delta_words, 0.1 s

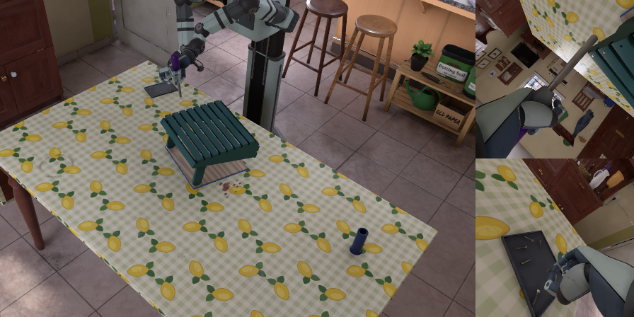R -269 1416 2031, 6 100 -7, -79 9 61, 0, tips 15 35 90, 16 45 91, 6 38 53, -8 36 47. L -163 1111 1611, 17 19 -97, 97 -18 14, 0, tips 29 -52 87, 16 -30 59, 5 -29 59, -7 -26 55. Base. Camera 1449, 5 69 73, 100 -7 0

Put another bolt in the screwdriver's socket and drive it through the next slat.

R left 3 up 3 away 1 tipnear 7 ccw 2 tipright 4t503515490i504485489m500500500r500500500 L left 16 down 33 away 41 tipaway 6 cw 4t499498499i502491489m500491490r499491488 B500500500
